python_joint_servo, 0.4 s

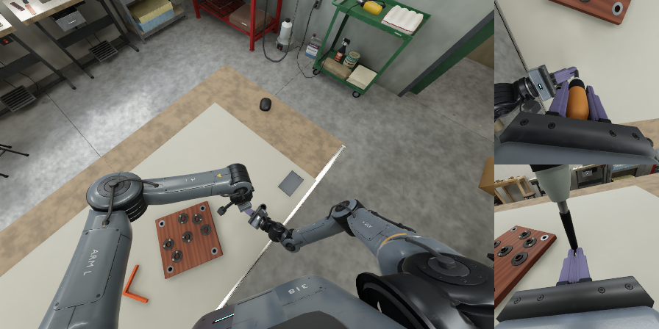R joints 21 24 -116 71 59 -12 -129, 316 -33 120, 76 53 -39, 57 -82 0, 3. L joints 73 3 -110 95 -71 -19 100, 327 -27 264, 0 1 -100, 99 14 0, 31. Torso joints 675. Base. Camera 213 -17 1022, 35 -11 -93, -30 -95 0
right.servo_j([0.361, 0.419, -2.030, 1.247, 1.027, -0.218, -2.253])
right.gripper.move(0.003)
left.servo_j([1.269, 0.058, -1.924, 1.663, -1.242, -0.331, 1.748])
left.gripper.move(0.031)
torso.move(0.675)
base.move(0.000, 0.000, 0.000)

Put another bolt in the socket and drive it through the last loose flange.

right.servo_j([0.358, 0.414, -2.029, 1.235, 1.029, -0.212, -2.248])
right.gripper.move(0.000)
left.servo_j([1.267, 0.059, -1.930, 1.665, -1.234, -0.341, 1.814])
left.gripper.move(0.000)
torso.move(0.677)
